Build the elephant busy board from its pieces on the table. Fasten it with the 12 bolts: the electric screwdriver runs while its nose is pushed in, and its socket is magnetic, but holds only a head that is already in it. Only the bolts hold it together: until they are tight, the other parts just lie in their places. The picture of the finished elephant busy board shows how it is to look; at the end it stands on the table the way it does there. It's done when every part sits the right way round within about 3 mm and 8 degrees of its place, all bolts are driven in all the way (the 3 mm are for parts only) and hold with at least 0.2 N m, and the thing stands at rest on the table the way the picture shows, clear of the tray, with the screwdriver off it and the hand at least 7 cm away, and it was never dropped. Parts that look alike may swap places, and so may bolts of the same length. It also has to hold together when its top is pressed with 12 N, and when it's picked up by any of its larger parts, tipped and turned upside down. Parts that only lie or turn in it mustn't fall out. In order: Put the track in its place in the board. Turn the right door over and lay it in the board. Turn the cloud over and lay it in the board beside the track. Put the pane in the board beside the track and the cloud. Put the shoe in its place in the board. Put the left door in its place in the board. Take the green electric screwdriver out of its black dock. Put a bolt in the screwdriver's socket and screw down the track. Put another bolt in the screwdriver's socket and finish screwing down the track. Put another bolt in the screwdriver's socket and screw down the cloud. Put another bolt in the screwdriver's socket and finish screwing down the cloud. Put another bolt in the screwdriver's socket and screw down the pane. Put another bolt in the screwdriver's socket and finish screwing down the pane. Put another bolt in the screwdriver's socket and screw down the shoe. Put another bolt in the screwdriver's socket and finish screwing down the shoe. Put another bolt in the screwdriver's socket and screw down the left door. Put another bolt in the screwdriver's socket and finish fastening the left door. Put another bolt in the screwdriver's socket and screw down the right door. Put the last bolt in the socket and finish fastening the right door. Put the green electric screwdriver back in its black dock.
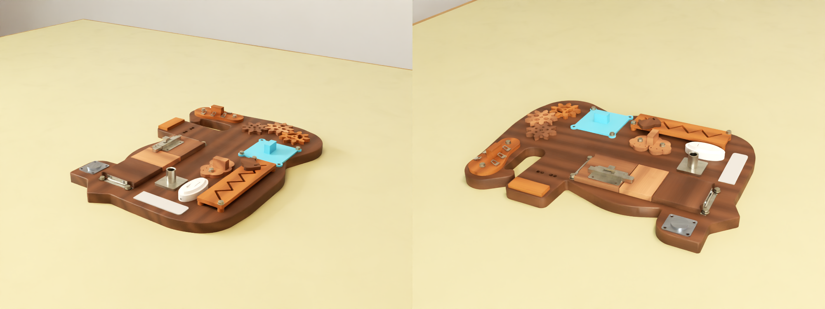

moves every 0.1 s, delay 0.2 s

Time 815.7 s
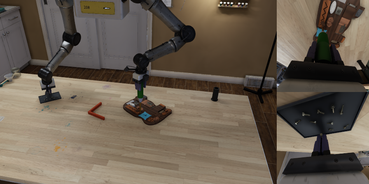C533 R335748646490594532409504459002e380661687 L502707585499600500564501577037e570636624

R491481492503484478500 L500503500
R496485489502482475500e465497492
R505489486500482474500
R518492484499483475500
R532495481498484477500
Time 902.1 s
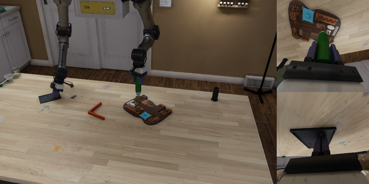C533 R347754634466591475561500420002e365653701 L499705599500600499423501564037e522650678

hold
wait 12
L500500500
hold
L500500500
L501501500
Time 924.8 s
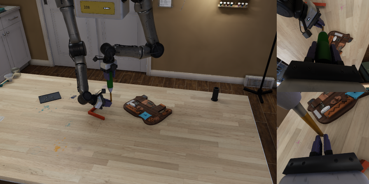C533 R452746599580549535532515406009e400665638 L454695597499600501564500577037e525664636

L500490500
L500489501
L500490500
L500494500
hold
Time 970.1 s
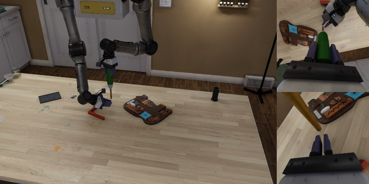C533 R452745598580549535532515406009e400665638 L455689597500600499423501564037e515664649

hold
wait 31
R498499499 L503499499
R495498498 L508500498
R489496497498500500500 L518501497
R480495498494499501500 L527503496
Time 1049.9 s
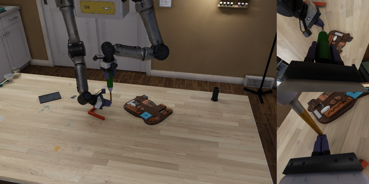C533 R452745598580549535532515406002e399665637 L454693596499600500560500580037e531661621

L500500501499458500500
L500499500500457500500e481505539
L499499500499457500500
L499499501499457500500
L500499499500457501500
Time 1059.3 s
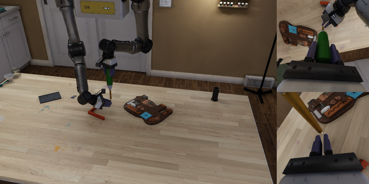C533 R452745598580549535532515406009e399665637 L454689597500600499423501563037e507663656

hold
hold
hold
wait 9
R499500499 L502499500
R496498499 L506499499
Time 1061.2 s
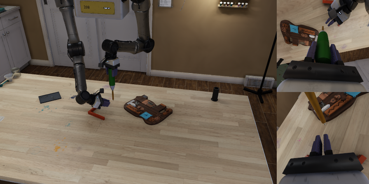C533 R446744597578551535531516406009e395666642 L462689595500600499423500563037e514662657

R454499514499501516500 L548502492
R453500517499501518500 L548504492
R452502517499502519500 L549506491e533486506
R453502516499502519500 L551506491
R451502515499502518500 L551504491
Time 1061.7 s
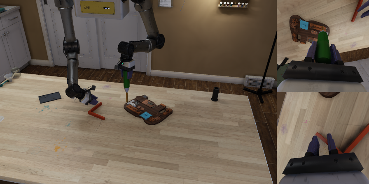C533 R423743604561572533524522406026e383667659 L486691591499600499423500564037e533656659

R450501514498503518500 L551503489
R450501515497503519500e475494524 L550504490
R451501516497503519500 L550505492
R451501517497503518500 L549504493e523483503
R452502517497503518500 L548502492
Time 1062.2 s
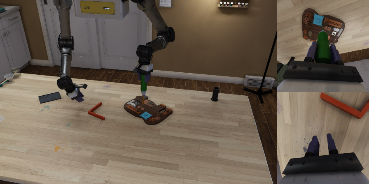C533 R396743612535590527511525404026e371664672 L513695586500600499423500563037e550646661

R451502516496503519500 L547503493
R451502515496503518500 L544505493
R450500515495504518500 L535508495
R448498515495504518500 L524508495
R448497516494503518500e484488520 L513507498
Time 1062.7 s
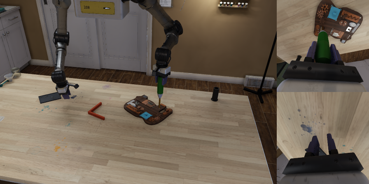C533 R370744620505598519498519402026e362660684 L537698583500600499423501563037e559639661

R450499516494503518500 L506504499
R452501514494503517500
R459504511494503514500 L501499500
R468506509495502511500
R478508508497502508500e497497502
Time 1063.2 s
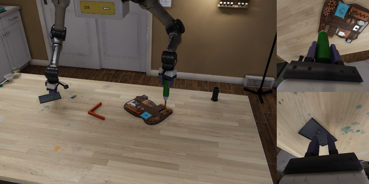C533 R344744628475596509488506401026e356655692 L542701582500600499423501563037e560638661

R489508504
R495506501
hold
R500501500500500501500
hold
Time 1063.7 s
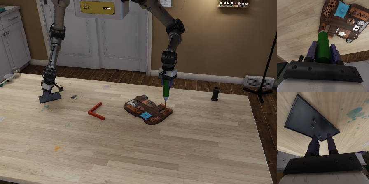C533 R336747630466594506485501401026e356654692 L542701582500600499423501563037e560638661

hold
hold
hold
hold
hold
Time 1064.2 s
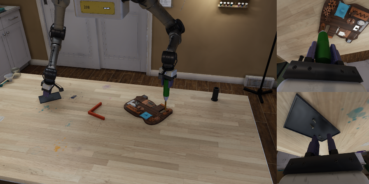C533 R336747630466594506485501401026e356654692 L542701582500600499423501563037e560638661

hold
hold
hold
hold
hold
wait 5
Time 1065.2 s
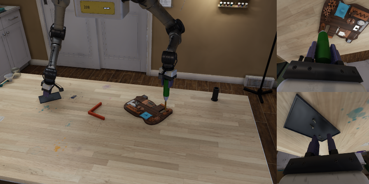C533 R336747630466594506485501401026e356654692 L542701582500600499423501563037e560638661

hold
hold
hold
hold
hold
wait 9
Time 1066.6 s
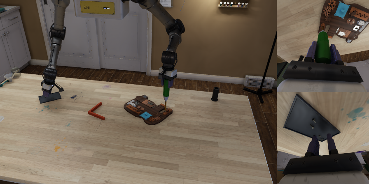C533 R336747630466594506485501401026e356654692 L542701582500600499423501563037e560638661

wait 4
R501499500500499499500 L500501500
R501497500501498499500 L500505500
R501494502502494498500 L500507501
R501491504503489497500 L500506500
R502489507505482495534 L500503500
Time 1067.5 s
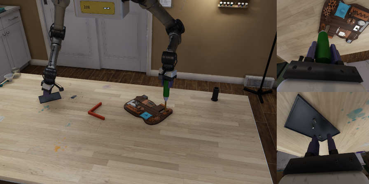C533 R336746630466594506487502401026e354653693 L542702582500600499423501564037e559639661

R503488507506476493500 L499502500
R503488508507472492500 L500501501e497503501
R503488510507470492500 L500501501
R503488510506469492500e462475500 L500500500
R502488509505469492500 L500501499
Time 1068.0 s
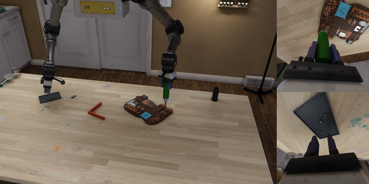C533 R337740634475597504527511404037e340645696 L542705582500600499423501563037e558640661

R501489508505469492500 L500502499
R502489509504468492500
R502489509503468492500
R502488510502468492500 L500501500500500500500
R502488509502470493500
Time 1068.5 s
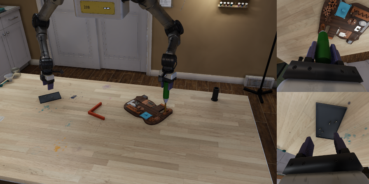C533 R338734639487599502577511437060e323631694 L542705582500600499423500563037e558640661

R502490509501473494500
R502493507500479495500
R501495505500486496500
R501497502500492497500
R500498500500496499500
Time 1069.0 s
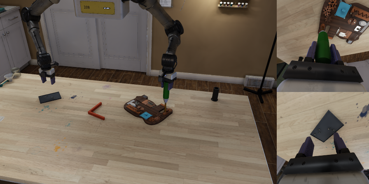C533 R339729643498600500598502479060e313622690 L542705582500600500423500563037e558640661

hold
hold
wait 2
L500500500
L500498500
L500496500
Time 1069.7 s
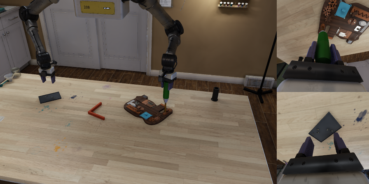C533 R339729643499600500599500485060e312621689 L542705582500600500423500563037e558640661

L499495500
hold
hold
hold
hold
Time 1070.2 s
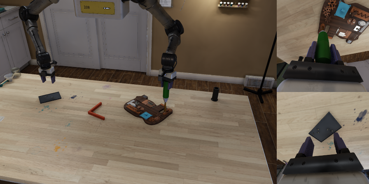C533 R339729643499600500599501485060e312621689 L542704582500600499423500563037e558640661

hold
hold
hold
hold
hold
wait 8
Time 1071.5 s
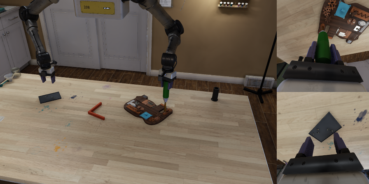C533 R339729643499600500599501485060e312621689 L542704582500600499423500563037e558640661

L501499499
hold
L501500499
L500501499
L500502499
L500502500
hold
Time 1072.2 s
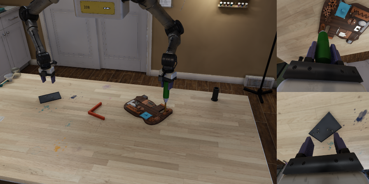C533 R339729643499600500599501485060e312621689 L542704582500600499423500563037e558640660

L500500500
hold
hold
L501499500
hold
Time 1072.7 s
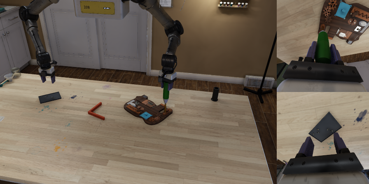C533 R339729643499600500599501485060e312621689 L542706582500600499423500563037e558640660

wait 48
R500500500500500500466
R499501500500503501500 L500499500
R498502499500507502500 L500501500
R497505498500514503500 L500502500
R494507496500521505500 L500503500
R492508496499527507500 L500503500
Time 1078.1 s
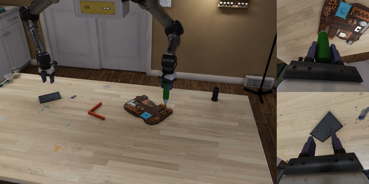C533 R338730643497600500597503474040e314623691 L542706582500600499423500563037e558640660

R491508495498531508500
R489509495498533509500e522520509 L500503501
R488510494497533509500 L500502500
R488510494495533509500
R489510495494533509500
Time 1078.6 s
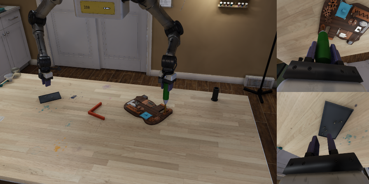C533 R333734640483599503567513427026e324632696 L542707582500600500423500564037e558641660

R488511495494533510500 L500502501
R488511494493532510500
R489511494492530510500 L500503500
R491512495492528509500e530520496
R493513496493523507500
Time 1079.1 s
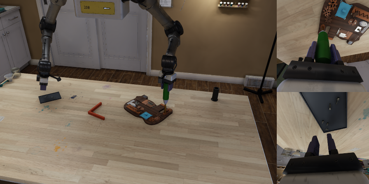C533 R327740638469595505512509401026e342645698 L542707582500600500423500564037e558641660

R495513496494516506500 L500502501
R497511498497509504500
R499509498499504502500
R499505499
R500502500
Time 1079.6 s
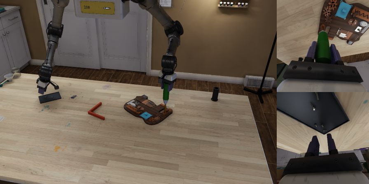C533 R325746636462592507485501401026e351651695 L542707582500600499423500564037e558641660

L501502501
L501503501
hold
L500503500
hold
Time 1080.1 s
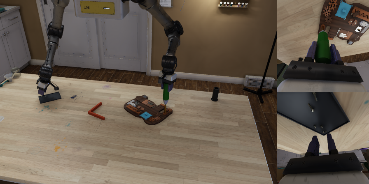C533 R325747636462592507485501401026e351651694 L542707582500600499423500564037e558641660

hold
hold
hold
hold
hold
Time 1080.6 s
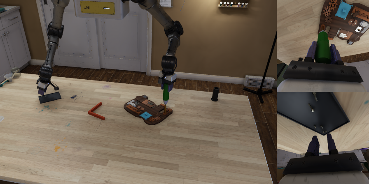C533 R325747636462592507485501401026e351651694 L542708582500600500423500564037e558641660

L500503501
hold
hold
hold
hold
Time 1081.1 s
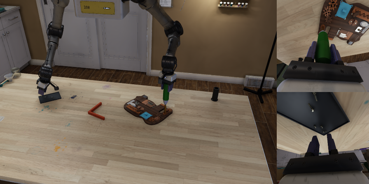C533 R325747636462592507485501401026e351651694 L542708582500600500423500564037e558641660

hold
hold
hold
hold
hold
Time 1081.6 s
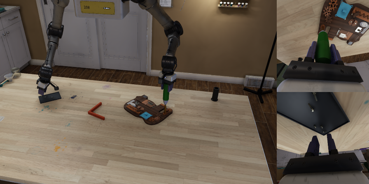C533 R325747636462592507485501401026e351651694 L542708582500600500423500563037e557641660

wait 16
R500500500500500500483
R498504499499496500500
R496509498499491500500
R496511498500492500500
R498512498
R500511499
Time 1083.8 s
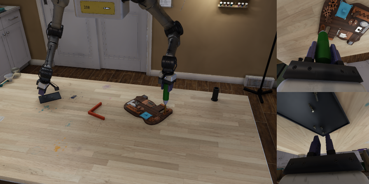C533 R324749636462592503493500400009e350652693 L542708582500600499423500564037e558641660

R500509500
R500507500
R500505500
R500503501
hold
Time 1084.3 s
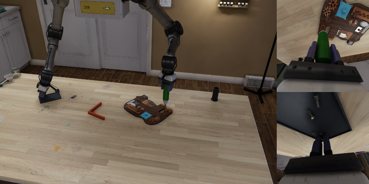C533 R324754635462592503494501400008e352654690 L542708582500600500423500564037e558641660

R499501501500500500492
hold
hold
hold
hold
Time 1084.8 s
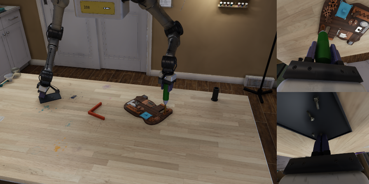C533 R324755635462592502494500400002e352654690 L542708582500600500423500564037e558641660

hold
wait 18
R500497501
R500493501
R502486500e494493508
R506480498501500498500
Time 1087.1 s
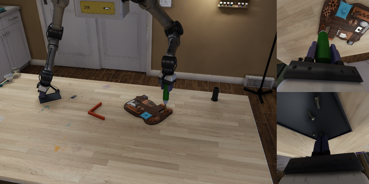C533 R324753636462592503494501400002e351653691 L542708582500600500423500564037e558641660

R514476496502500495500
R523476493503499493500
R535480489504498490500
R545485487506498487500
R550487485506498484500e503506492
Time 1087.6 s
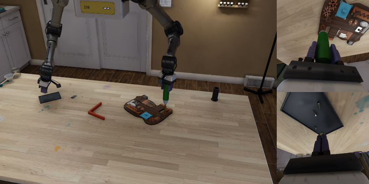C533 R334742633471595506496505400002e349650696 L542708582500600499423500564037e557641660

R551486484506498484500
R552487484506498484500
R555491484505498483500
R554494485505498483500e513512484
R551495486505498483500
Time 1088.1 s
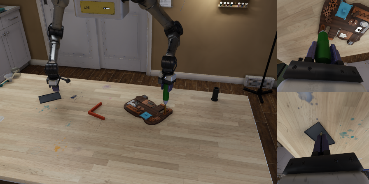C533 R361735625499599516503516401002e354654691 L542708582500600500423500564037e558641660

R550498487505498483500
R552500487504498483500
R553500486504498483500
R552499484504498483500
R552499484503498483500
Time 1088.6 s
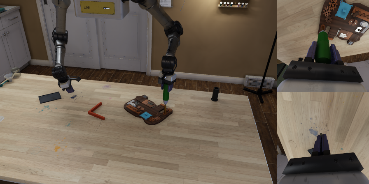C533 R389734618528593524512522403002e364661681 L542708582500600499423500564037e557641660

R553500485503498483500
R553503486503499483500
R552506485503499483500
R550509484502499483500
R549512482502499483500
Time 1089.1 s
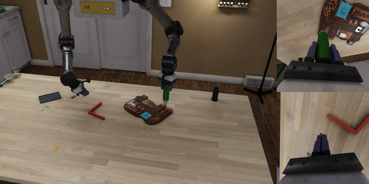C533 R417735610554578531523522405002e378666669 L542708582500600499423500564037e558641660

R549514483502499483500
R550516483501500484500
R546514484501500486500
R539512485501500488500
R528509488500500491500
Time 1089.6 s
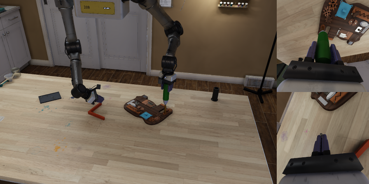C533 R443743601574558534530518406002e393667648 L542708582500600499423500564037e557641660

R518506493500500494500
R509503498500500497500
R502501499500500499500
hold
hold
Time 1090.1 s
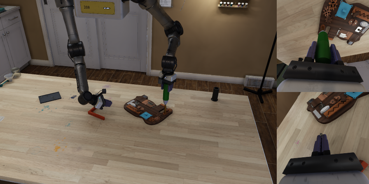C533 R452745598580550535532515406002e399665637 L542708582500600500423500564037e558641660

R500500500
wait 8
L500501500
L501499501
L498499502499500498500
L490501506496500493500
L482502509494500488500
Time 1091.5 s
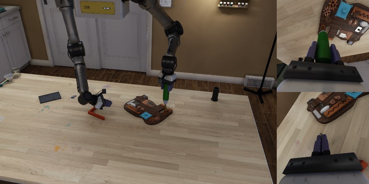C533 R452745598580550535532515406002e399665637 L542707582500600499423500564037e557641660

L479502511494500486500
L480503511494500486500
L481504511494500487500
L480505510494500487500
L480506510494500486500
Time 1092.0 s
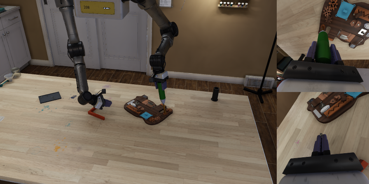C533 R452745598579550535532515406002e399665637 L532709587523597489426525562037e547645668

L482504508495500489500
L490498503498500495500
L497493499
L500490498
L499488500
